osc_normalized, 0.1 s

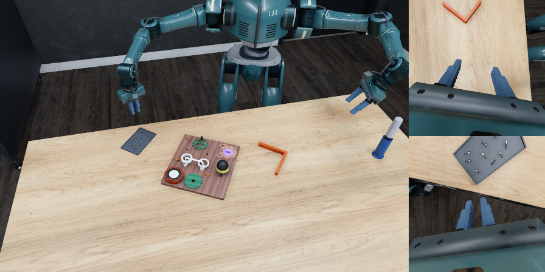R 513 -512 103, 2 2 -100, 74 -67 0, 16. L 501 399 241, 3 -52 -86, -100 -9 2, 62. Base. Camera 1534 -17 1044, -69 -12 -72, -16 99 -1

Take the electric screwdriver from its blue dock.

[0.000, 0.000, 0.000, 0.000, 0.000, 0.000, 0.70, 0.012, 0.114, 0.016, 0.049, 0.032, 0.176, -0.12, 0.000, 0.000, 0.000]
